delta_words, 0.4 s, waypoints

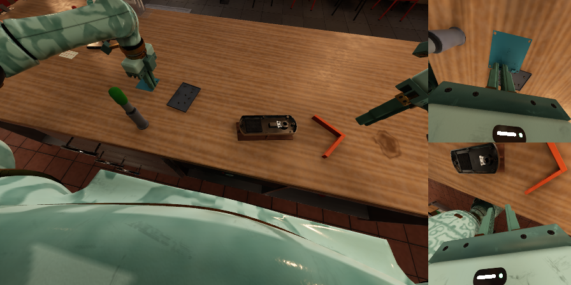R 376 297 197, -40 91 -8, 89 41 19, 25. L -236 402 427, 0 100 1, 30 -1 96, 7. Base. Camera 507, 0 91 41, 100 0 0

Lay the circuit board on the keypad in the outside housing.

R right 0 L right 147 up 1 near 56 ccw 6 close 7
